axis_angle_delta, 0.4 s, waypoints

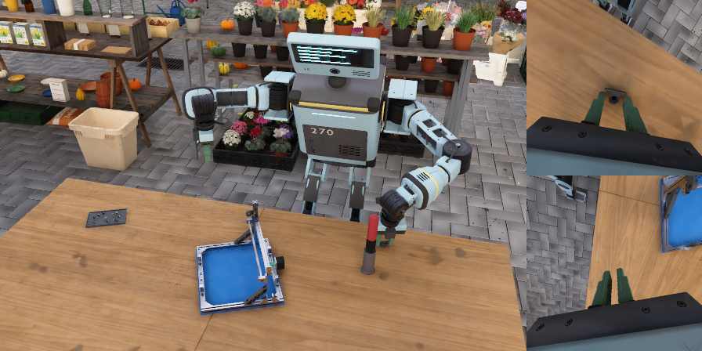R 495 -402 262, -2 0 -100, 90 43 -2, 11. L 517 255 22, -25 -7 -97, -29 96 0, 32. Base. Camera 1998 261 1190, -81 -25 -53, -28 96 -2

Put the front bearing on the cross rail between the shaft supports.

left position: 0.0 0.0 -1.1; rotation: -0.10 -0.96 0.27 0.1
